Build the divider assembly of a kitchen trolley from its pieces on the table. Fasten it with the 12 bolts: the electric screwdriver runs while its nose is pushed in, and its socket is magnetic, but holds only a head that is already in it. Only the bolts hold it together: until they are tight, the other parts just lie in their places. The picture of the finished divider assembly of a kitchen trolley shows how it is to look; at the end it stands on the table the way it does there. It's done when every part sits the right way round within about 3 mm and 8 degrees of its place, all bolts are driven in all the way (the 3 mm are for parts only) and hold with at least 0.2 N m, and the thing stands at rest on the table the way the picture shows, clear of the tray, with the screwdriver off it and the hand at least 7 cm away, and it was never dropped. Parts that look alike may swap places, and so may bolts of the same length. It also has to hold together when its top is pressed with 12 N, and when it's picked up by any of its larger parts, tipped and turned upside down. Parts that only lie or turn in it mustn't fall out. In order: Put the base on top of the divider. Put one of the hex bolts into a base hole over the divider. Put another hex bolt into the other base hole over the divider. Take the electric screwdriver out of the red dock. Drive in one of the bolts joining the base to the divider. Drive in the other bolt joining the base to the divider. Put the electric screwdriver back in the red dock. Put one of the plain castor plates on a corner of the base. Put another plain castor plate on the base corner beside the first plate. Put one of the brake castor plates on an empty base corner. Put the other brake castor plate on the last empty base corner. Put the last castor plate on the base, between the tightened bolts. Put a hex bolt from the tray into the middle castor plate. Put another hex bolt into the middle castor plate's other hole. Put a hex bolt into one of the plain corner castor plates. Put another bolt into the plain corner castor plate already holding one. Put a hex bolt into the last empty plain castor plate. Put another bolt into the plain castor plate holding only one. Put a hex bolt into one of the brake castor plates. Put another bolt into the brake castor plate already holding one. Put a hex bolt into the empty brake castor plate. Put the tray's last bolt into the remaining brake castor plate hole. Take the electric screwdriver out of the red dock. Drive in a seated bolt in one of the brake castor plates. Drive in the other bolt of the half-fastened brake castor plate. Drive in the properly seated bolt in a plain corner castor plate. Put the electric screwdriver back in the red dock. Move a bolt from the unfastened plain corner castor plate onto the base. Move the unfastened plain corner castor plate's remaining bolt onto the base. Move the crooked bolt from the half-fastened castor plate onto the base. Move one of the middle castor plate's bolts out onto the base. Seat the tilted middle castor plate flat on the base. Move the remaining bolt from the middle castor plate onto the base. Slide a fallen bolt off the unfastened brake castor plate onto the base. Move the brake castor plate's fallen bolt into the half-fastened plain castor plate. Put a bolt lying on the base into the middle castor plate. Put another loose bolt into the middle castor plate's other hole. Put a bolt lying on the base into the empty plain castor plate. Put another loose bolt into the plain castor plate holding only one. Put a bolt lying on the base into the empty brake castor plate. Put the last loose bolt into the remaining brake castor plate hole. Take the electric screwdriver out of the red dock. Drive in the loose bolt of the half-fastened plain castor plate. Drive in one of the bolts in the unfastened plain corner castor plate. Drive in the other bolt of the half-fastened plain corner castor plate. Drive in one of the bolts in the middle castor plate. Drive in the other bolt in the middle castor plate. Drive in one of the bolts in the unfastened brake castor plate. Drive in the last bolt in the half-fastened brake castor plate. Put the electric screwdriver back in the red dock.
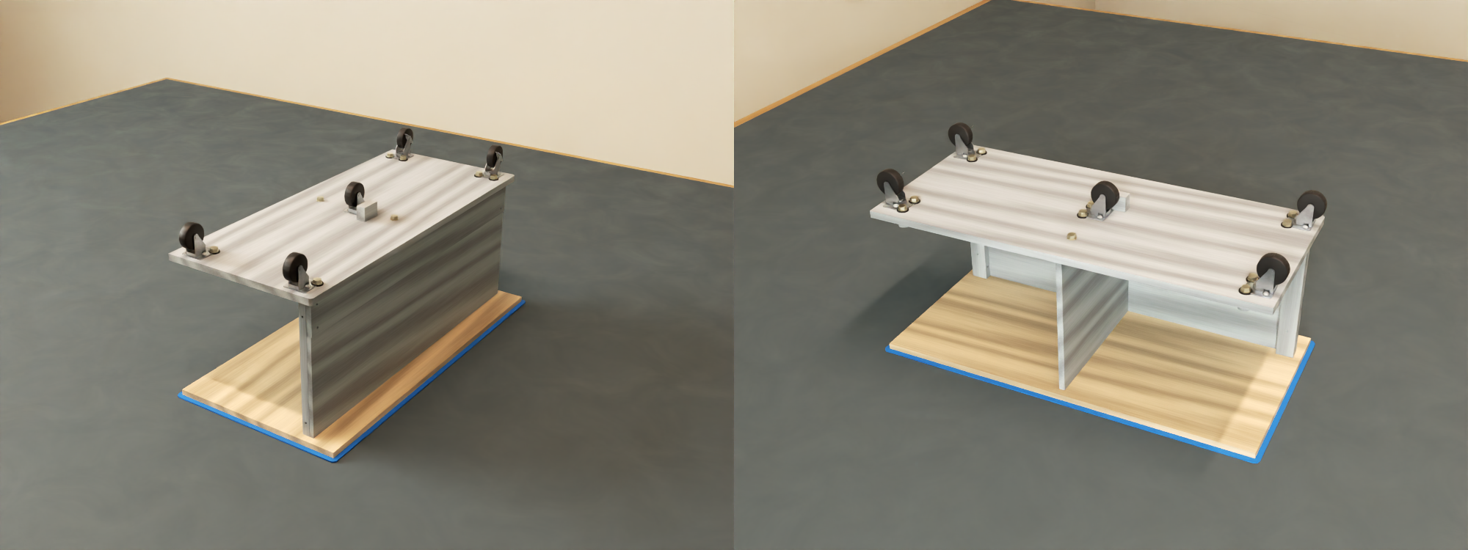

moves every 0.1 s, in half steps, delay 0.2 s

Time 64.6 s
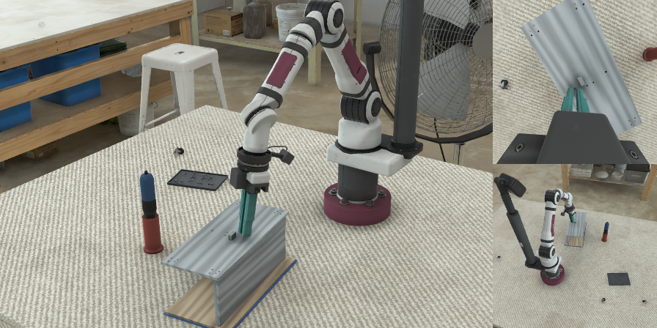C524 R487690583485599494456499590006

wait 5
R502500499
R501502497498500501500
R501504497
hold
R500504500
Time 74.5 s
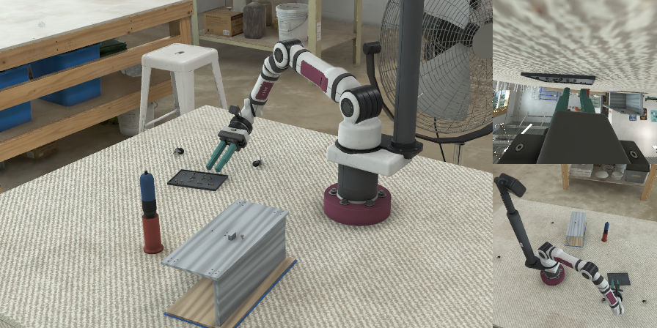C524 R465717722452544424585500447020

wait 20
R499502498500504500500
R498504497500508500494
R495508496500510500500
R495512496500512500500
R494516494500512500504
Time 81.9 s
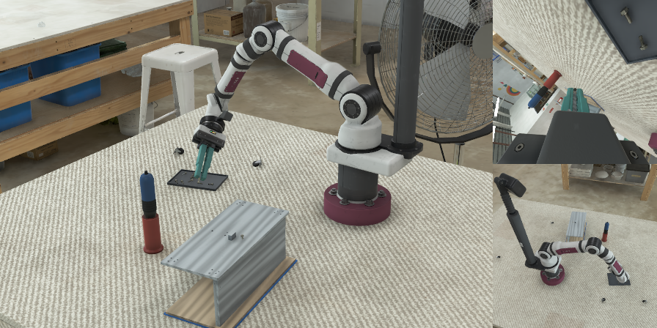C524 R459705683484554417583552518006

R501478421516442535500
R503480425514442536500
R504480426514444536500
R505480425511444535500
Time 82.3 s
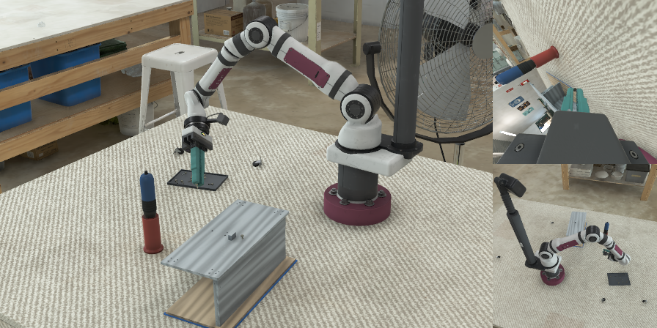C524 R458701666504562422552565555006

R506482427511442535500
R506482427511442535500
R507480429510442533500
R507478429510442533500
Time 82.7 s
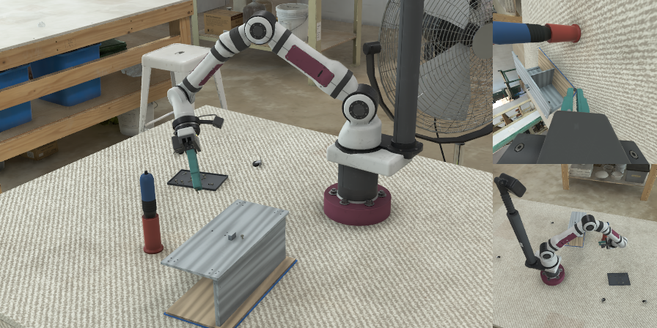C524 R460697650518572433506567574006

R508480426508442534500
R508480426508444534500
R511480427507444535500
R512480429506442534500
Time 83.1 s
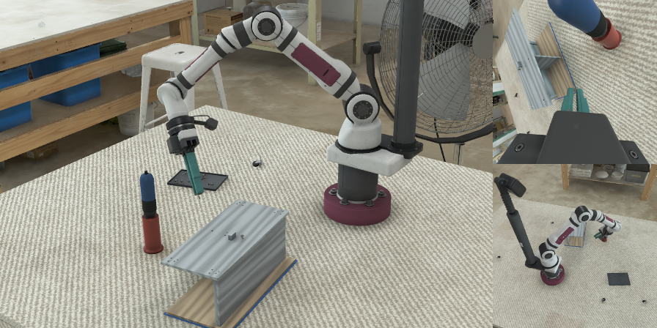C524 R461693634524582448458557571006

R512480429507442533500
R511480431506442534500
R513480430506442534500
R514480428506442534500
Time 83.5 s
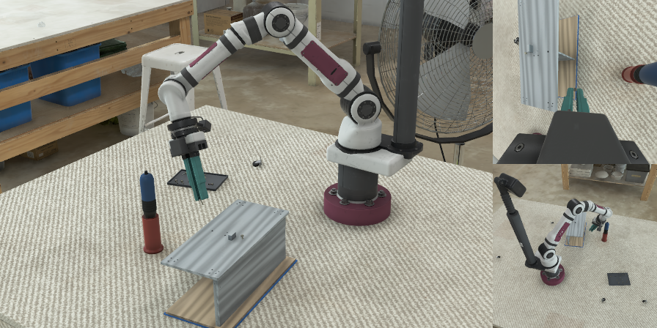C524 R464688618521591463420538547006

R514480428505444532500
R515484434503450529500
R514496444502458524500
R512508456501470518500
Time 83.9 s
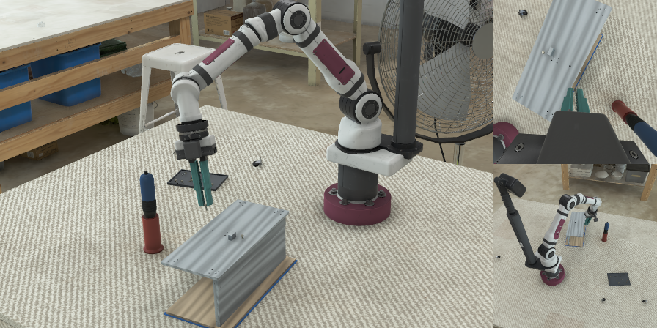C524 R467684603511596475401514508006

R508518470499482510500
R504522484
R502520492498498501500
R502514496
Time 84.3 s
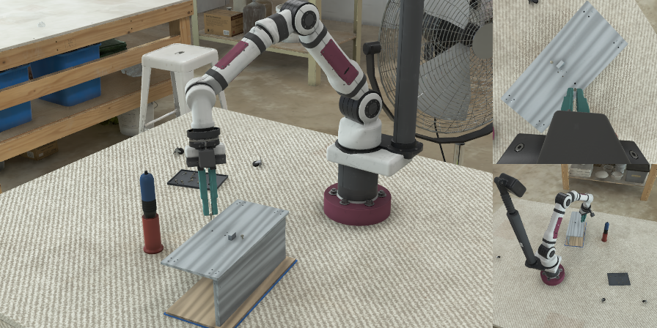C524 R470685593504597478401500484006

R502506499
hold
hold
hold
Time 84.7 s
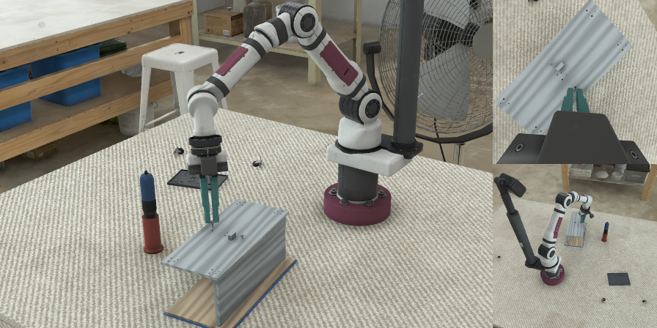C524 R471688592503597477401500483006

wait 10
R500502500
R499504498
R501506497
R501506497
R500506500
R500506500
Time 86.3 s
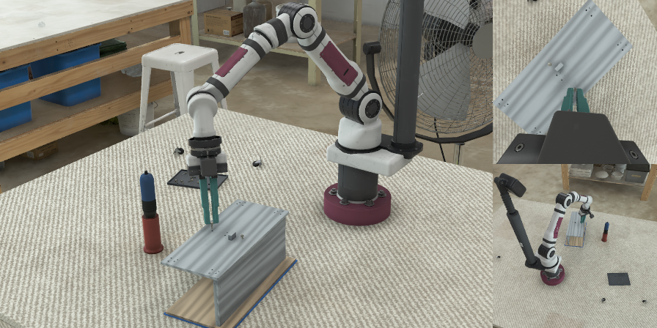C524 R471689592503597477401500483006

R500506500
R500504500
hold
hold
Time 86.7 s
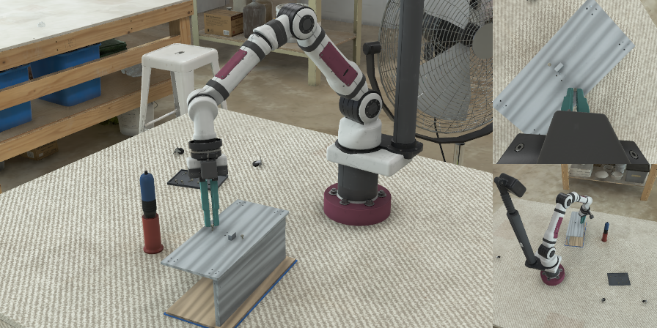C524 R471690592504597477401500483006

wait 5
R502502499
R503504501
hold
R501504502
R502506499
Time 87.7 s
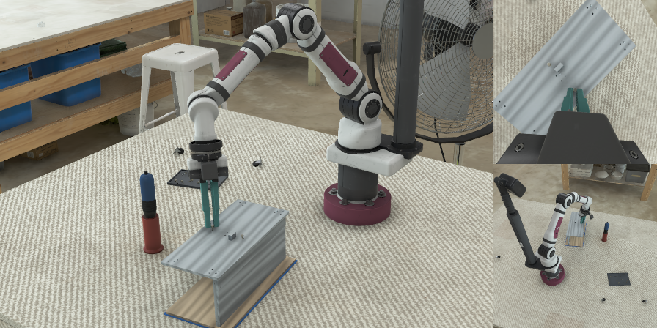C524 R471691592503597477401499483006

R502506499
hold
hold
hold
